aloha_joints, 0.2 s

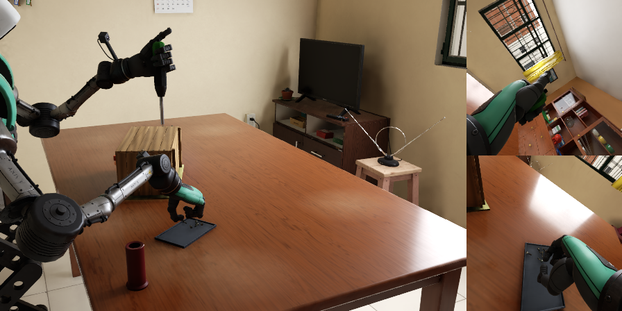R joints 37 45 -46 109 36 -60 42, 518 -128 30, -3 17 -98, 98 17 0, 0, tips 17 36 106, 18 58 108, 7 44 74, -10 41 66, -21 39 60. L joints 47 39 -35 124 11 -25 136, 529 12 464, 23 -94 24, -95 -27 -15, 0, tips 67 -94 79, 21 -37 82, 6 -28 71, -11 -29 70, -29 -44 76. Torso joints 233. Base. Camera 156 -1243 582, 39 87 -30, 91 -41 0
[0.821, 0.684, -0.603, 2.173, 0.198, -0.433, 2.373, 0.00, 0.067, -0.094, 0.079, 0.021, -0.037, 0.082, 0.006, -0.028, 0.071, -0.011, -0.029, 0.070, -0.029, -0.044, 0.076, 0.645, 0.783, -0.806, 1.895, 0.621, -1.050, 0.740, 0.00, 0.017, 0.036, 0.106, 0.018, 0.058, 0.108, 0.007, 0.044, 0.074, -0.010, 0.041, 0.066, -0.021, 0.039, 0.060, 0.233, 0.000, 0.000, 0.000]

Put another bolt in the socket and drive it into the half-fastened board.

[1.044, 0.606, -0.723, 2.032, 0.319, -0.439, 2.330, 0.00, 0.064, -0.096, 0.080, 0.021, -0.036, 0.079, 0.006, -0.030, 0.066, -0.011, -0.030, 0.066, -0.029, -0.043, 0.075, 0.646, 0.799, -0.796, 1.902, 0.642, -1.049, 0.730, 0.00, 0.018, 0.036, 0.107, 0.018, 0.058, 0.108, 0.007, 0.044, 0.074, -0.010, 0.041, 0.066, -0.021, 0.039, 0.060, 0.233, 0.000, 0.000, 0.000]
